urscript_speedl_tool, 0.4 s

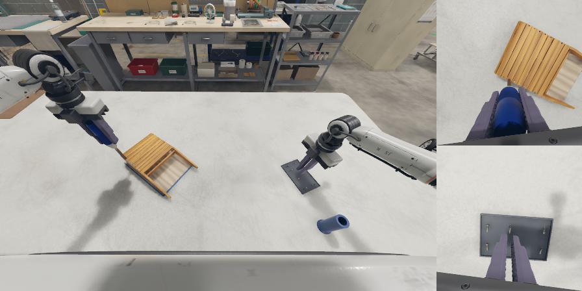R 367 571 312, -5 100 -2, 30 0 -95, 9. L -404 408 345, 0 100 0, 100 0 -1, 37. Base. Head 0 52. Camera 607, 0 79 62, 100 0 0

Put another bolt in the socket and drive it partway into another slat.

speedl(in_tool([0.000, 0.000, 0.000, 0.00, 0.00, 0.00]), a=5) # right
rq_move(236) # right
speedl(in_tool([-0.003, -0.005, 0.010, 0.00, 0.00, 0.00]), a=5) # left
rq_move(255) # left
set_base([0.000, 0.000, 0.000])
set_head([0.00, 0.00])
